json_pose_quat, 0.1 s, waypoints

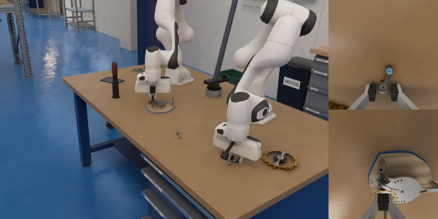R 436 -40 61, 0 0 -100, -84 54 0, 0. L 447 624 16, -7 0 -100, 27 -96 -2, 24. Camera 1313 1358 713, -52 -76 -40, -83 56 2
{"right": {"position": [0.436, -0.040, 0.061], "rotation": [0.001, -0.478, 0.879, 0.000], "gripper": 0.000}, "left": {"position": [0.447, 0.624, 0.016], "rotation": [0.004, -0.990, -0.138, 0.037], "gripper": 0.024}}

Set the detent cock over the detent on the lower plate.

{"right": {"position": [0.436, -0.041, 0.061], "rotation": [-0.003, -0.479, 0.878, 0.002], "gripper": 0.003}, "left": {"position": [0.447, 0.624, 0.017], "rotation": [0.008, -0.990, -0.139, 0.039], "gripper": 0.009}}
